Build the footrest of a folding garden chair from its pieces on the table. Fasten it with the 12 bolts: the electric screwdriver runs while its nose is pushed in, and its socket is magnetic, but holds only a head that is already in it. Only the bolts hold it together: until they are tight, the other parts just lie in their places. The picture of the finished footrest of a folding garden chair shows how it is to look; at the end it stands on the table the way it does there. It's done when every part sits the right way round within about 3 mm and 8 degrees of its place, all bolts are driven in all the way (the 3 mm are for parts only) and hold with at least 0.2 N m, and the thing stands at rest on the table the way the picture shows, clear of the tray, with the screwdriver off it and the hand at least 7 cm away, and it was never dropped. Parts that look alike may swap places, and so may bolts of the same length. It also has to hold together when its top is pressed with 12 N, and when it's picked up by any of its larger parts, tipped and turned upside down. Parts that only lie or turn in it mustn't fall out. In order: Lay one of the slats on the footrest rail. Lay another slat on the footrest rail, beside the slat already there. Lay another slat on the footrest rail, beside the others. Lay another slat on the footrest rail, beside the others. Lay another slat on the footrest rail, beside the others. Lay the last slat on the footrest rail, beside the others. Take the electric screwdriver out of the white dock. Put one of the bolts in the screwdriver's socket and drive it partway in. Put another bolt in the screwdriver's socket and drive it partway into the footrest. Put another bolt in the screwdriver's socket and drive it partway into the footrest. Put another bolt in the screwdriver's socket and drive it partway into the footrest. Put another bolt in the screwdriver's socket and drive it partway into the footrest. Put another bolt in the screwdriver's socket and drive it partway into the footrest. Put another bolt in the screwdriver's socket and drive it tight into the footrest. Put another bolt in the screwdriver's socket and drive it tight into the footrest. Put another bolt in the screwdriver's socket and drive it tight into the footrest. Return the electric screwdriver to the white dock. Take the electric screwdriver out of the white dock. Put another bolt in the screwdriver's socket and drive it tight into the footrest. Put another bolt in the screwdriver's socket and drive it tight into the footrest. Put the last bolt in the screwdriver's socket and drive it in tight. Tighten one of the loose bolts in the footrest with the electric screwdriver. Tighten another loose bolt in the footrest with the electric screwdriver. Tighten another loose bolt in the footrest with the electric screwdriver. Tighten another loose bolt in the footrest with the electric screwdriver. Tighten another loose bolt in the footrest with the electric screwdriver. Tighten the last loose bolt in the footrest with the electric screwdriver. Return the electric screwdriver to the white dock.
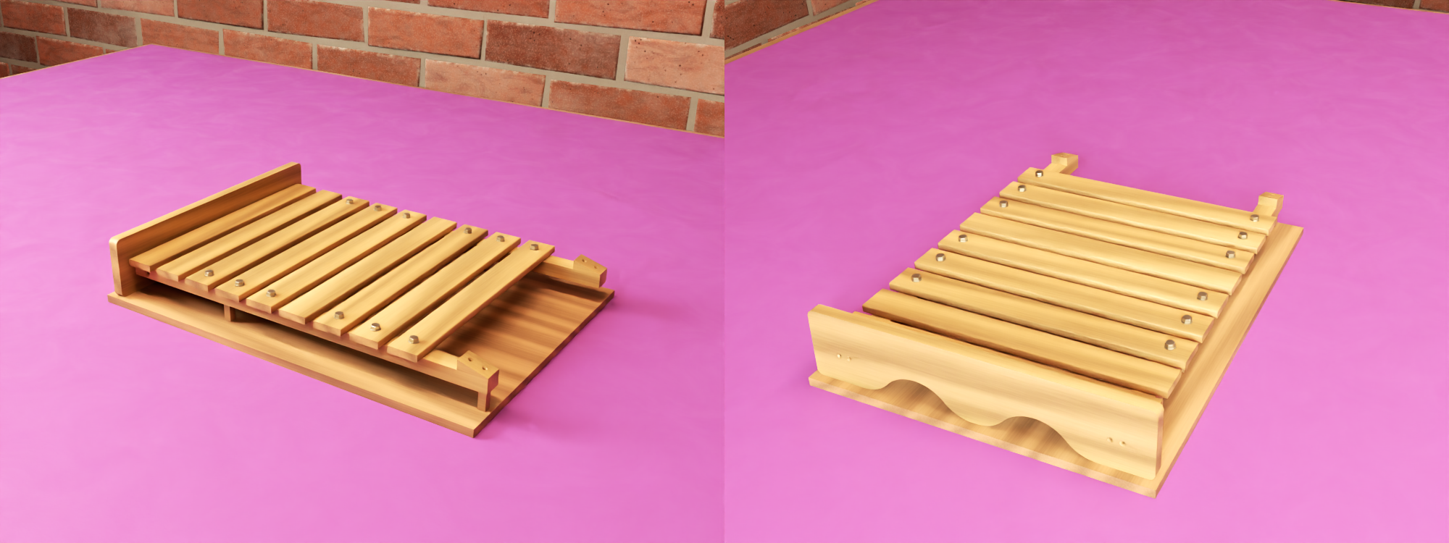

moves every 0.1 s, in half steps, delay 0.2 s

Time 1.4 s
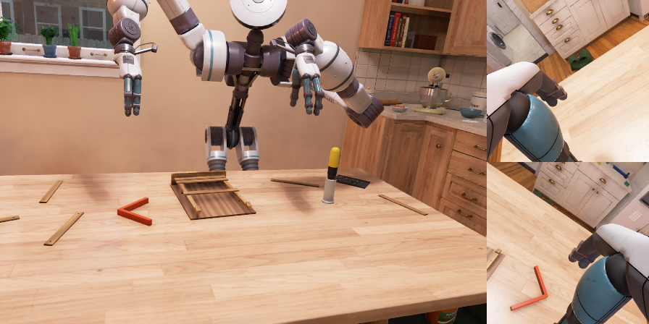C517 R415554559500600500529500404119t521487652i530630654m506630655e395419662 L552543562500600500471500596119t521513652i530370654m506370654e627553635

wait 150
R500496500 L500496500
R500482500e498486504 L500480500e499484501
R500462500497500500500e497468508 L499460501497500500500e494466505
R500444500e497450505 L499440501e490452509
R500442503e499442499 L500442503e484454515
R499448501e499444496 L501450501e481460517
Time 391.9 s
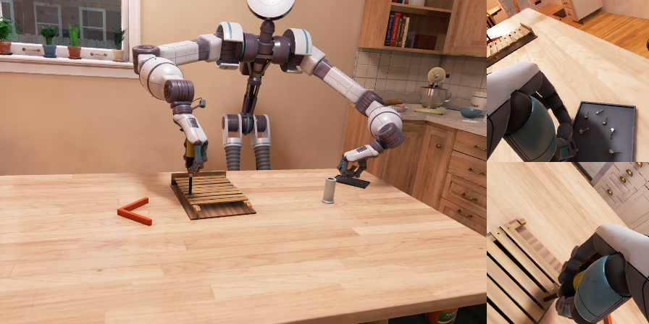C517 R465600557488599506559512420020t522539653i534578654m509580654e399522671 L624628643493598516599505511000t524450633i528436635m509446588e667559741

R503500495 L500500500
hold
R500500497
hold
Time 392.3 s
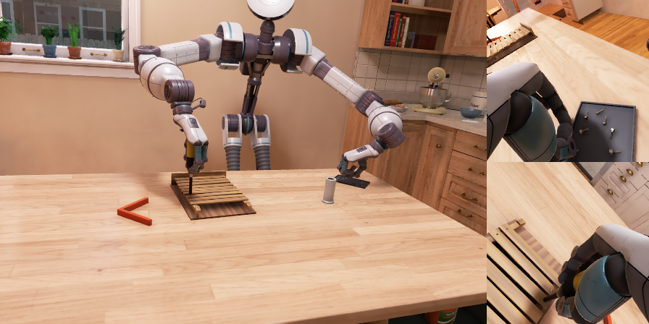C517 R465599556488599506559512420020t522539653i534578654m509580654e400522670 L624628643493598516599505511000t524450633i528436635m509446588e667559741

hold
hold
hold
hold
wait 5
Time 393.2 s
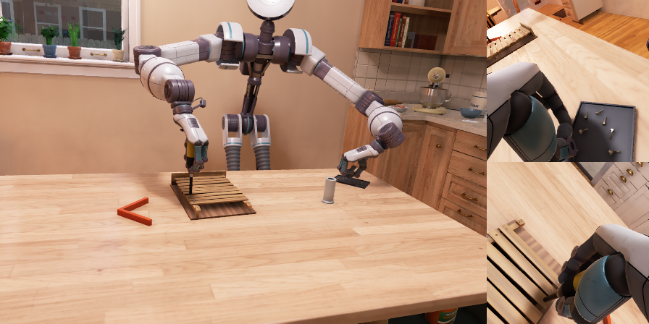C517 R465599556488599506559512420020t522539653i534578654m509580654e400523670 L624628643493598516599505511000t524450633i528436635m509446588e667559741

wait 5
R503498500
R501494501
R500496503
R497496503
R499498501
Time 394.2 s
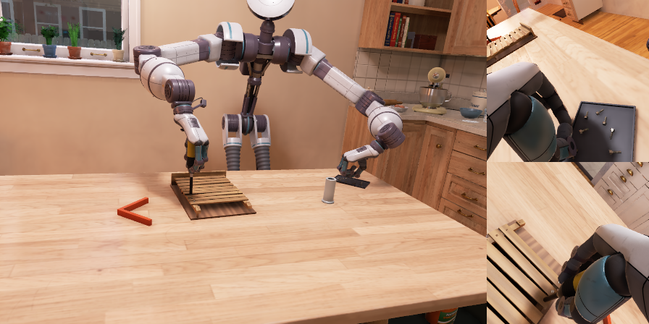C517 R465599556488599506559512420020t522539653i534578654m509580654e400522670 L624628643493598517599505511000t524450633i528436635m509446588e667559741

R500500500
R500502500
R500502500
R499500501
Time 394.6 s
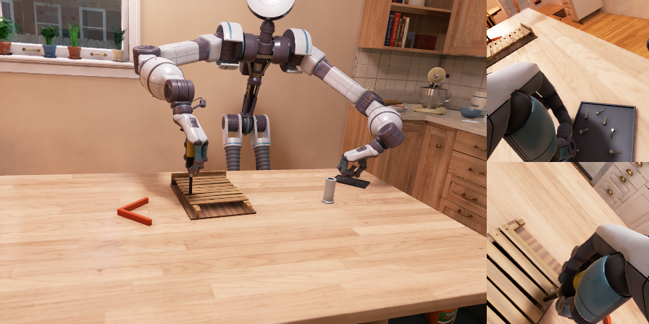C517 R465600556488599506559512420020t522539653i534578654m509580654e400523670 L624628643493598516599505511000t524450633i528436635m509446588e667559741

R498500504
R497500505
hold
R497500500
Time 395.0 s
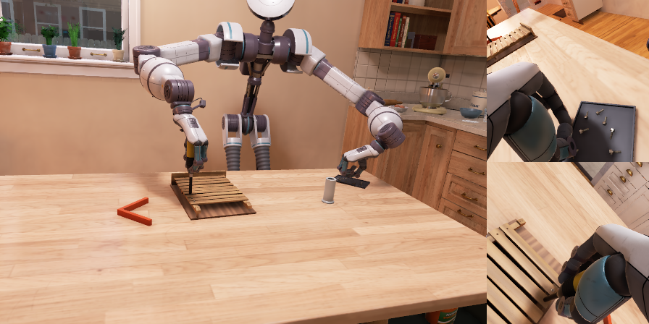C517 R465600557488599506559512420020t522539653i534578654m509580654e399523671 L624628643493598516599505511000t524450633i528436635m509446588e667559741

R499500496
R500502494
R502500493
hold
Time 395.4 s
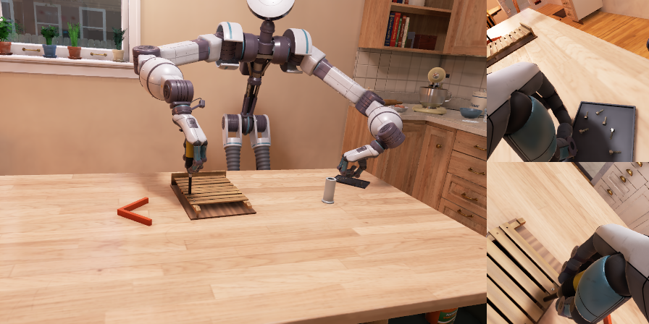C517 R464600557488599506559512420020t522539653i534578654m509580654e400523671 L624628643493598516599505511000t524450633i528436635m509446588e667559741

R502500496i499491497
hold
hold
hold
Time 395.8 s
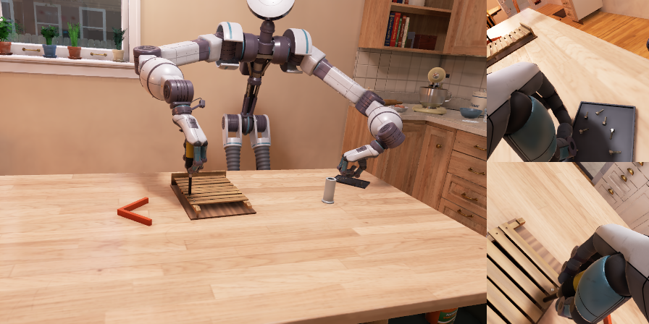C517 R465600556488599507559512420020t522538653i534577654m509580654e400523670 L624628643493598516599505511000t524450633i528436635m509446588e667559741

hold
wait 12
R501500501
R501500504
R500500506e491492505
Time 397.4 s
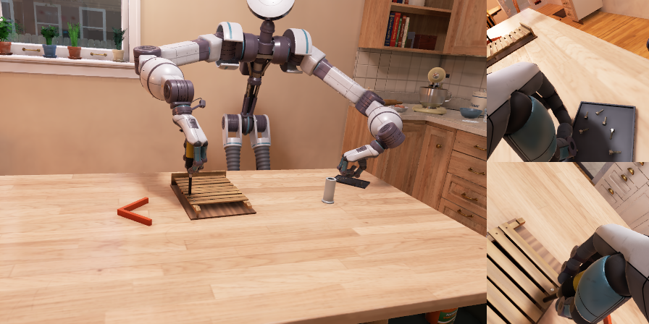C517 R465600556488599507559513420020t522538653i534577654m509580654e400523670 L624628643493598516599505511000t524450633i528436635m509446588e667559741

R498498507
R498498507
R497498505
hold
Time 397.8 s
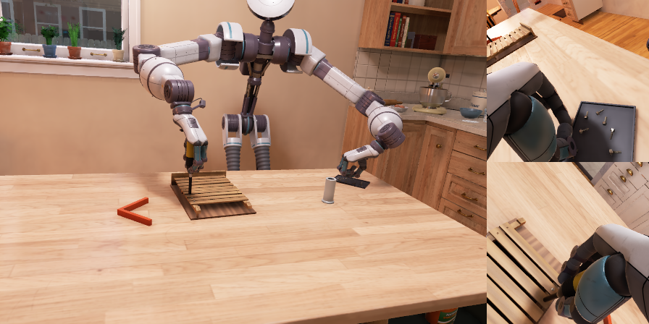C517 R464600557488599506559512420020t522539653i534578654m509580654e399522671 L624628643493598517599505511000t524450633i528436635m509446588e668559741

hold
hold
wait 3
Rt502523492
hold
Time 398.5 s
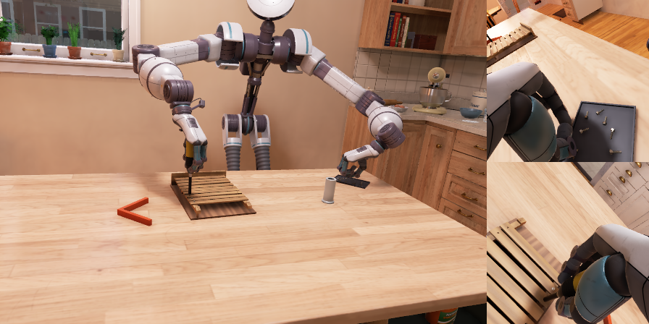C517 R464600557488599505559511420020t522539653i534578654m509580654e399522671 L624628643493598517599505511000t524450633i528436635m509446588e668559741

hold
Ri498491497
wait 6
R500500500
R501502499
R502504496
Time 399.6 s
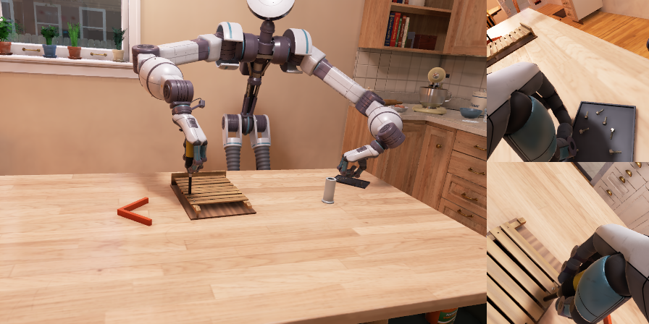C517 R464600557488599505559511420020t522539653i534578654m509580654e399522671 L624628643493598517599505511000t524450633i528436635m509446588e668559741

R502504496
R502506496
R501508499
R501508499t501523492
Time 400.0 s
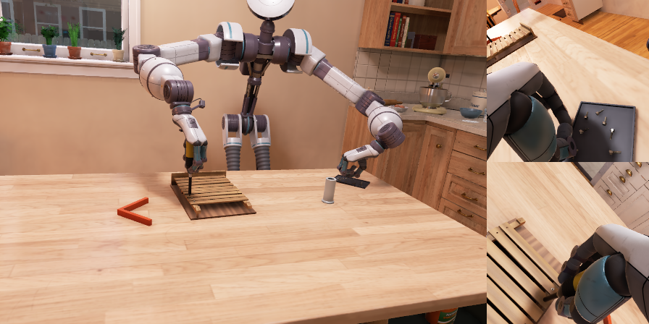C517 R464600557488599506559512420020t522539653i534578654m509580654e400522671 L624628643493598516599505511000t524450633i528436635m509446588e667559741

R501508499
hold
R500508500
hold
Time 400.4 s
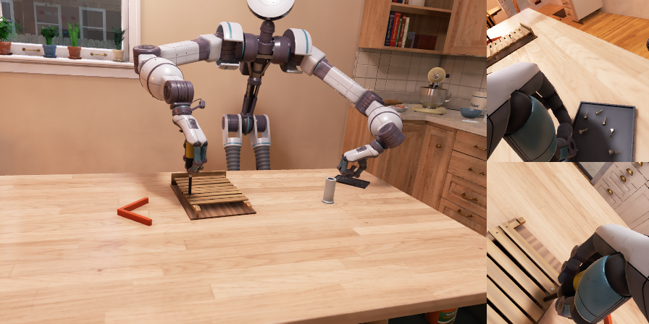C517 R464600557488599506559512420020t522539653i534578654m509580654e400522670 L624628643493598516599505511000t524450633i528436635m509446588e667559741

hold
hold
Ri498491498
hold
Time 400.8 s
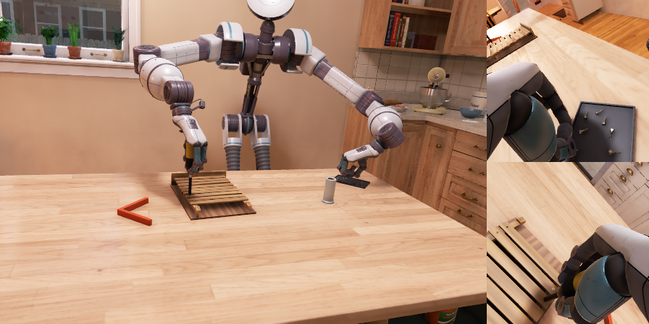C517 R464601557488599506559512420020t522539653i534578654m509580654e400522670 L624628643493598516599505511000t524450633i528436635m509446588e667559741

hold
hold
hold
hold
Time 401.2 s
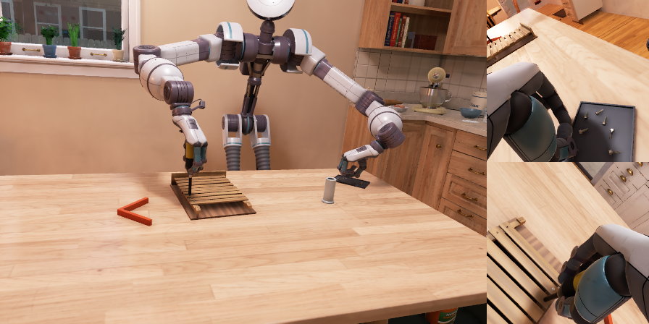C517 R464601557488599506559512420020t522539653i534578655m509580654e400522670 L624628643493598516599505511000t524450633i528436635m509446588e667559741

hold
hold
hold
hold
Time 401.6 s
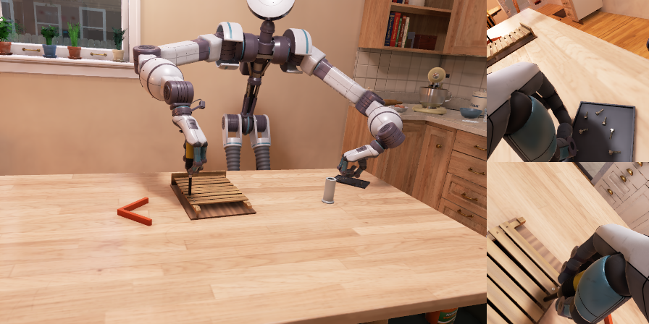C517 R464601557488599506559512420020t522539653i534578655m509580654e400522670 L624628643493598516599505511000t524450633i528436635m509446588e667559741

hold
hold
hold
hold
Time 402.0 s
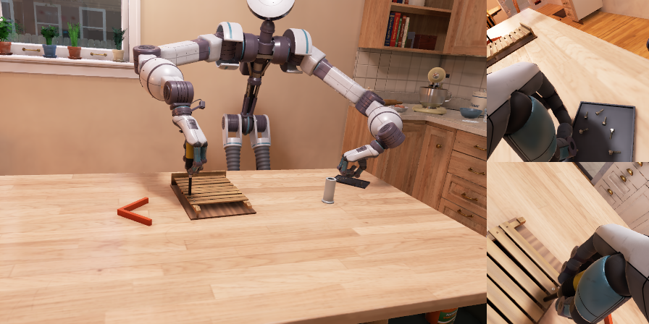C517 R464601557488599506559512420020t522539653i534578655m509580654e400522670 L624628643493598516599505511000t524450633i528436635m509446588e668559741

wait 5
Ri498491497
R500502500
R501500499
R501498499
hold
hold
hold
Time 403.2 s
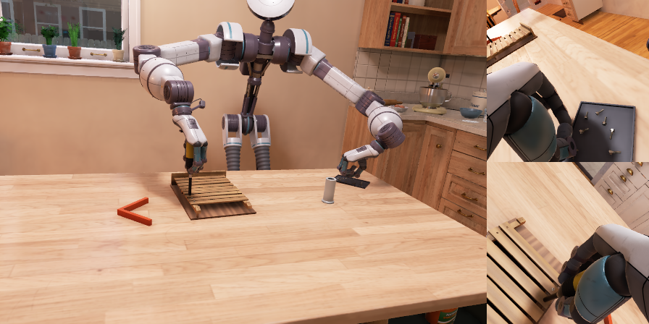C517 R465600557488599506559512420020t522539653i534578654m509580654e400522670 L624628643493598516599505511000t524450633i528436635m509446588e668559741

hold
hold
hold
Rt500523492
hold
hold
hold
Rt501523492
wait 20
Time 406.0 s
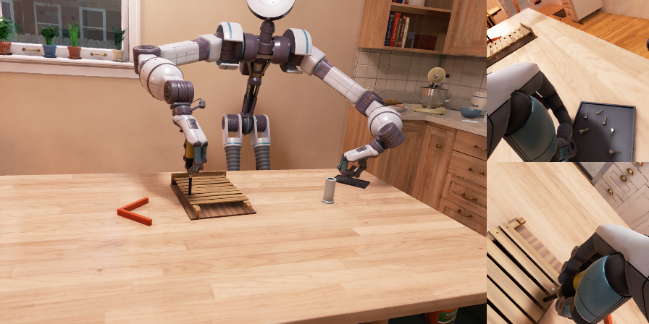C517 R465600557488599506559512420020t522538653i534578654m509580654e400522670 L624628643493598516599505511000t524450633i528436635m509446588e668559741

hold
hold
hold
hold
hold
hold
hold
hold
hold
hold
hold
hold
hold
hold
hold
hold
hold
hold
hold
hold
hold
hold
Rt500523492
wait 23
Rt501523492
hold
hold
hold
hold
hold
hold
hold
hold
hold
hold
hold
hold
hold
hold
hold
hold
